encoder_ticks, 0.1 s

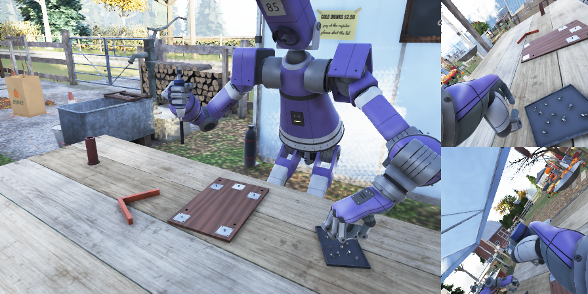R joints 34 42 16 123 112 -47 45, 459 -179 329, -1 100 9, 100 0 8, 0, tips 35 65 102, 21 38 67, 5 38 67, -10 34 61. L joints 73 45 -18 72 77 -84 -52, 580 336 72, -1 0 -100, -58 81 0, 5, tips 18 -33 106, 18 -61 108, 6 -44 74, -10 -40 66. Torso joints 353. Base. Camera 1186 430 498, -77 -54 -35, -58 82 0
2438,2524,2233,3447,3324,1516,2555,0,35,65,102,21,38,67,5,38,67,-10,34,61,2881,2559,1845,2872,2926,1090,1458,5,18,-33,106,18,-61,108,6,-44,74,-10,-40,66,353,0,0,2048

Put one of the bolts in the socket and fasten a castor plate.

2438,2527,2233,3448,3322,1516,2557,0,33,70,99,22,44,57,6,44,58,-11,44,54,2881,2559,1845,2871,2926,1091,1457,7,18,-29,106,18,-65,108,6,-44,74,-10,-40,66,353,0,0,2048
